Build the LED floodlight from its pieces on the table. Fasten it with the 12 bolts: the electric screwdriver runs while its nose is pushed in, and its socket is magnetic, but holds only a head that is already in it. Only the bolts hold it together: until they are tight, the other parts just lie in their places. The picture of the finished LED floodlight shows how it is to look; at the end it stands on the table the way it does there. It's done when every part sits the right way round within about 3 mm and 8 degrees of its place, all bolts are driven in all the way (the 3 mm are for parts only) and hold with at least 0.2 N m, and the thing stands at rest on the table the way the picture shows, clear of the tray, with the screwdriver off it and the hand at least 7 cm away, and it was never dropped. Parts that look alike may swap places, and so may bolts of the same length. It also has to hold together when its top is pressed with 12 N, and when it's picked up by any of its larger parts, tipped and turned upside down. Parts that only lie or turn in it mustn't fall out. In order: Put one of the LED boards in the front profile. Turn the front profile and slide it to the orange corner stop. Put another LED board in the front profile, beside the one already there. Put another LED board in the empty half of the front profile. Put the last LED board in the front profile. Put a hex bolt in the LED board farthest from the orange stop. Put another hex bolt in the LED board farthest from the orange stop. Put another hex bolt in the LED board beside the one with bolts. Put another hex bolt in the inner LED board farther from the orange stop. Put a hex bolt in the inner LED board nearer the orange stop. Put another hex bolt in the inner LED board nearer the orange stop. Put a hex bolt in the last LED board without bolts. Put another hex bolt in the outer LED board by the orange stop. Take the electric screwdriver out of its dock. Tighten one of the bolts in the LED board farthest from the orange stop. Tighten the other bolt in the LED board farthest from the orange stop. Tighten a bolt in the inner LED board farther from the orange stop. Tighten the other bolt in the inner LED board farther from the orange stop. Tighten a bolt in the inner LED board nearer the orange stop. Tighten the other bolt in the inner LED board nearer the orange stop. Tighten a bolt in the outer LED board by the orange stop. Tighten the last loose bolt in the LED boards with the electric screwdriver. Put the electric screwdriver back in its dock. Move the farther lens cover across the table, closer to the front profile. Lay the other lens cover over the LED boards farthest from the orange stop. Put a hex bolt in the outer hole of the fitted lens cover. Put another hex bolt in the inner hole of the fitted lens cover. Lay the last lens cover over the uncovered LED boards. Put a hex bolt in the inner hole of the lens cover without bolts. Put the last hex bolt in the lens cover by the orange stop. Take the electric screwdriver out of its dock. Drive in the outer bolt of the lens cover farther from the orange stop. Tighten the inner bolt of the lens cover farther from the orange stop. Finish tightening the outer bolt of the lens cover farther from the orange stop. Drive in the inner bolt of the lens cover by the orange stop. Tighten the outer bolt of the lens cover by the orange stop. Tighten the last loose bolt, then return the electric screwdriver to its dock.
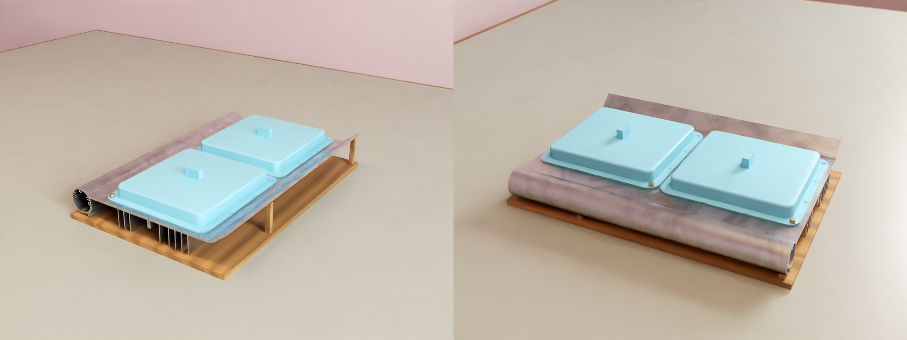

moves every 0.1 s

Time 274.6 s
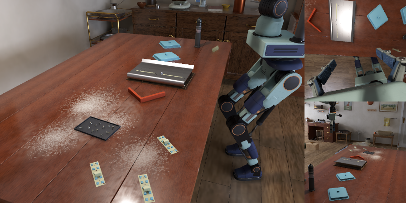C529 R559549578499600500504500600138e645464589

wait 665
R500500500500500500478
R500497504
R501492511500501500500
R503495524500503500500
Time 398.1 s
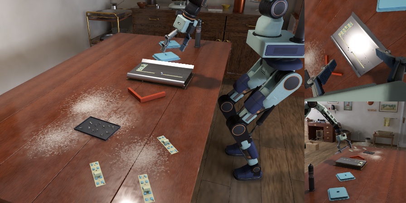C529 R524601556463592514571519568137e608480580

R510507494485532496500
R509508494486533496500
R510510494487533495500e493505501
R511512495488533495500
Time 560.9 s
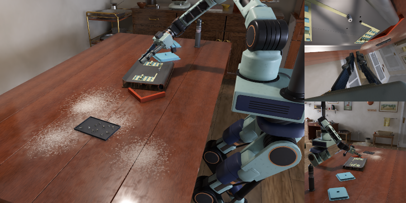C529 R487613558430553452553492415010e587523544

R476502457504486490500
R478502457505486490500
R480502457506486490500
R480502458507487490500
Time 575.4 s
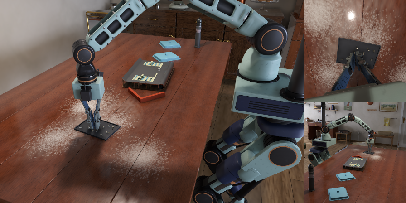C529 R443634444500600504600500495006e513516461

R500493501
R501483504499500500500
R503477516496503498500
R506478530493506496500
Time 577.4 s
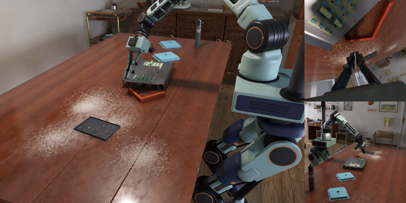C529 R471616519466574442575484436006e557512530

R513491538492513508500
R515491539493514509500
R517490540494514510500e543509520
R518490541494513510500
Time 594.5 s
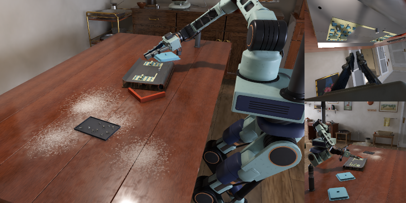C529 R492614576416541464544511411010e599536548

R467497461510482496500
R470499461511482496500e465490495
R471500459511481496500
R472500460511480497500
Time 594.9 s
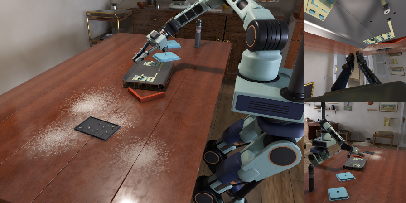C529 R479613561429551451565519426010e583531546

R474501459512480497500
R475502457512480497500
R476502457512479498500
R476503457513478499500
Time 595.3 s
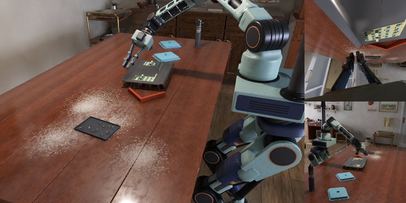C529 R467614543449564442585526454010e565527540

R478503456513478499500
R479503454513478499500
R479504453513477500500e464496475
R480503454513477501500
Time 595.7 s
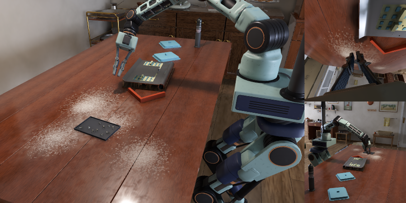C529 R456616522473577443595530496010e548524531

R481502456513477501500
R481500454514476501500
R481501453514477502500
R482501454513477503500
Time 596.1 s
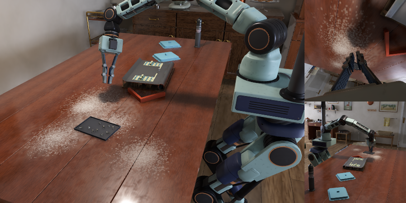C529 R448616505489587452591529530010e533522517

R481500454513477503500
R482500455513477503500e475500463
R483500455513477504500
R484501454512478504500
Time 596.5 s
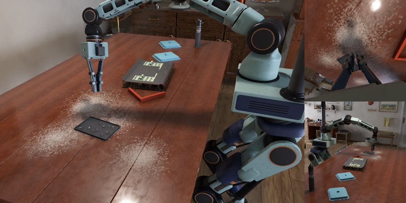C529 R439616485500595468572522565010e521522500

R485500453512479505500
R485500452512479505500
R486501453511480505500
R487504453511480506500
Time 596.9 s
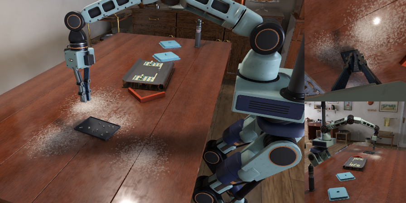C529 R431617462501599488543510590010e513522482

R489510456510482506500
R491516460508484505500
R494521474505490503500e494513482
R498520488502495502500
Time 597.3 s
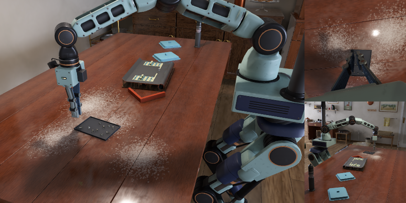C529 R426623446496600500521501598010e509526469

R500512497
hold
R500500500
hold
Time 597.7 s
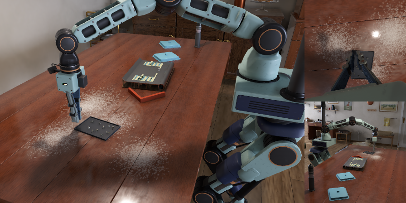C529 R426626445495600500519501598010e509527468

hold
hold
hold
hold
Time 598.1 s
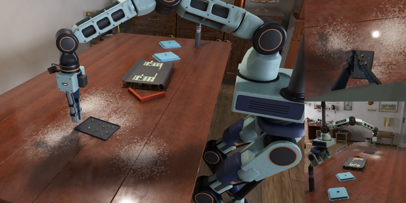C529 R426626445495600500519501598010e509527469

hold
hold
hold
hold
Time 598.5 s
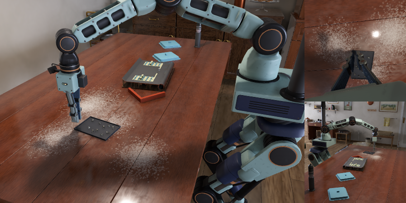C529 R426626445495600500519501598010e509527469

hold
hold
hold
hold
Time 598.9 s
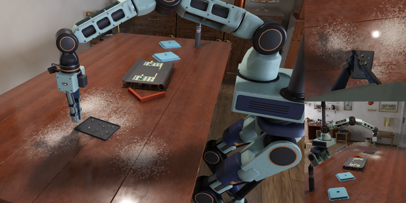C529 R426626445495600500519501598010e509527469

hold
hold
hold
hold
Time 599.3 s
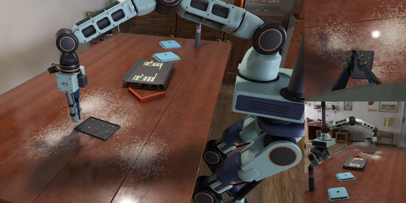C529 R426626445495600500519501598010e509527469

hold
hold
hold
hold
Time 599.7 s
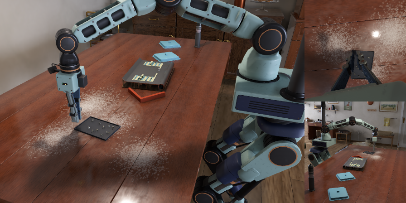C529 R426626445495600500519501598010e509527469

hold
hold
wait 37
R501497500500502500500
R503492502500506500500
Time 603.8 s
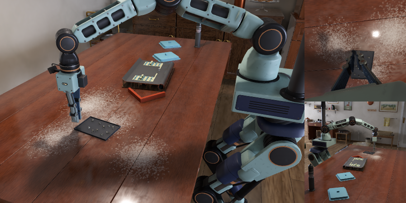C529 R426626445495600500519501598010e509527469

R507489504500512500500
R510490505500519499500
R513492506500526499500
R515495507500531499500
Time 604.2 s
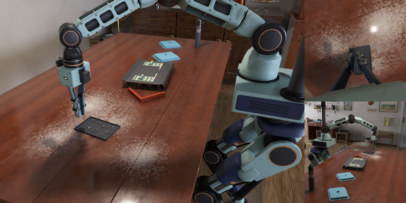C529 R430622447496600501541501591010e512520469

R517497508500532499500
R517499508500532499500
R517501507500533499500
R516502506500533499500
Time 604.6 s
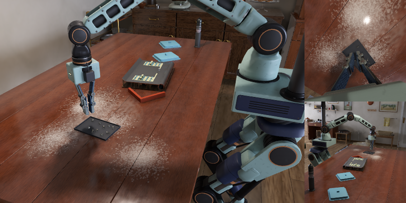C529 R438621450498600502583501556010e516512468

R515504506500531499500e506490499
R515507507501529500500
R512509507501524500500
R509511504500517499500
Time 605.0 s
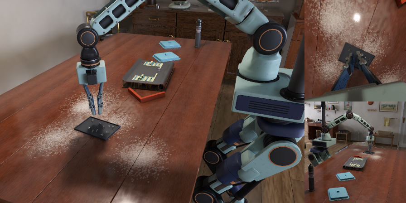C529 R445624453499600504599500516010e518508467

R504509502500510499500
R501505501
hold
R500500500500500500500
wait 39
R500501499
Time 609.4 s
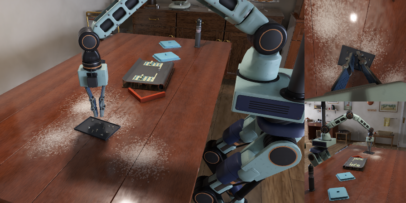C529 R446626453500600503600500507010e518509467

R500502497500499500500
R500503496
R501503496500499500500
R501503497500498501500
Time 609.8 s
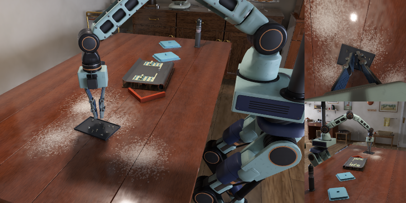C529 R446627452500600503600500508010e517509466

R501504496
R501504496500499500500
R501504496500498499500
R500503496
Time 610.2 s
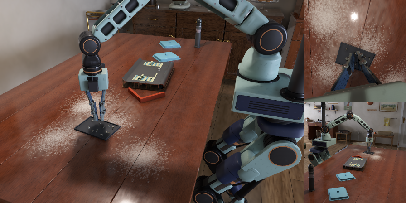C529 R446629450500600503599500511010e517510465

R500504496500499500500
R500504496500499501500
R500504496
R500503497500499500500
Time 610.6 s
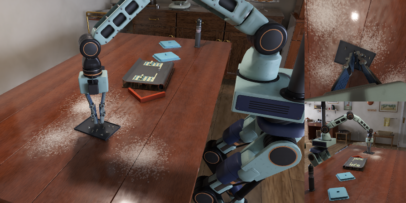C529 R446631448499600503599500513010e516511464

R500504498
R500505499500499500500
R500506499
R501506500
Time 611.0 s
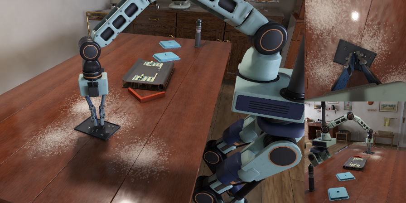C529 R446632448499600503599500514010e516512464

R501505500
R500505501
R500505501
R500500500
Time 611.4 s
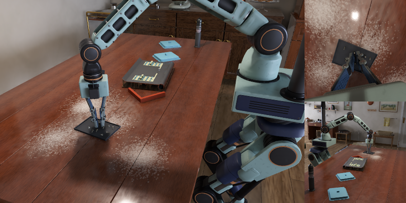C529 R446634448499600503599500514010e515513464

hold
hold
hold
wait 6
R500500500500500500495
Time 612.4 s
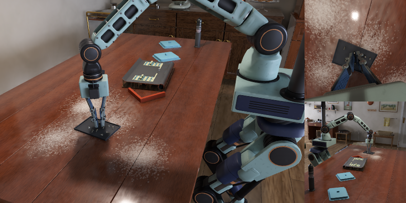C529 R446634448499600503599500514010e515512464

R499500500500500500495
R499500501500500500492
hold
hold
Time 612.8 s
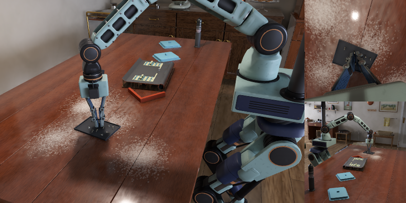C529 R446634448499600503599500514006e515513464

hold
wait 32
R501498500
R501490501
R501481506499501499500
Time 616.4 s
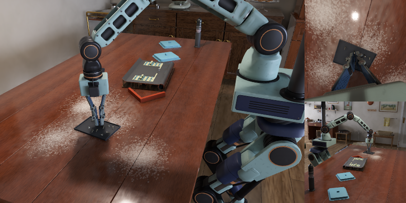C529 R446631448499600503599500514006e516511464

R506477520496505497500
R511478534492509495500
R515484542490511494500
R517491544489512495500
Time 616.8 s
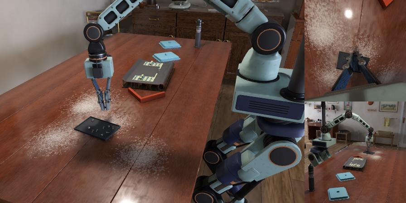C529 R452623463505600492600495501006e521506475

R519496545487513496500
R519497546486514497500e516500550
R520499546486515497500
R521500545485515498500
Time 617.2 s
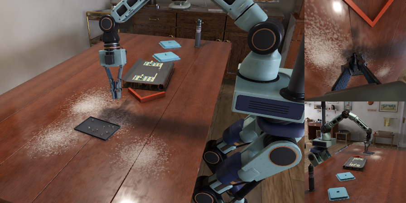C529 R461622482504595470598490481006e529505495

R521498543485516501500
R521496544484517502500
R520493544484518504500
R519492545485518505500e540505545
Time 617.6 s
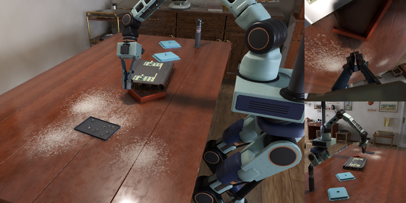C529 R471620501489586450590487458006e543506514

R519490544486519507500
R518489543486519508500
R518488543488519509500
R518488544489518510500
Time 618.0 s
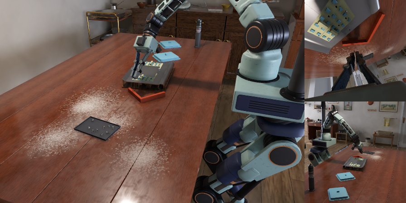C529 R479615519463572442577489437006e563507529

R518488544490518511500
R519489545491517511500
R520489543493517511500e549511517
R521489543494517511500
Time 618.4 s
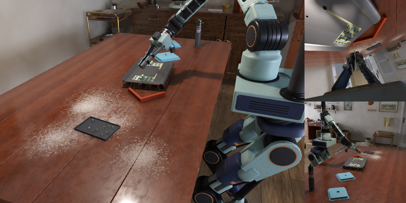C529 R488610538437557448559492420006e584511538

R523490542495516511500
R525492542496516511500
R528494542497516511500
R529496542498516510500e546517504
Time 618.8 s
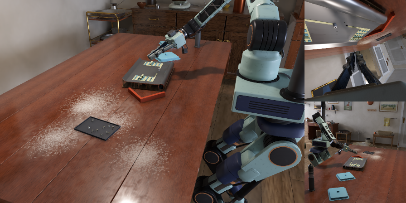C529 R500606556418543463539496408006e604516540

R530502540498515510500
R529508536499514510500
R526518530500512508500
R521524524500510506500
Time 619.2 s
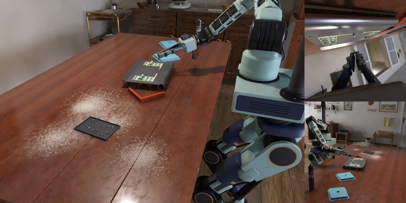C529 R512612571407531480521499402006e621526541

R513524515500506503500
R506519507500503501500
R501511501
hold
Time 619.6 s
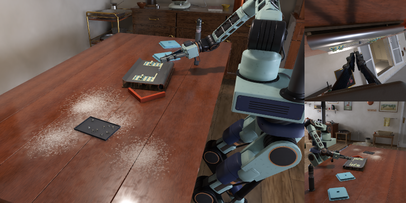C529 R515618574406528484517500401006e625535543

R500499500
hold
hold
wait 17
R499501504
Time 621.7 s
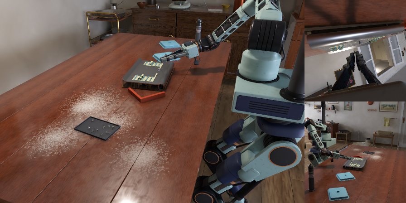C529 R515618574406529484517500401006e625535542

R497503510
R495506516
R493508519500500501500
R493508518
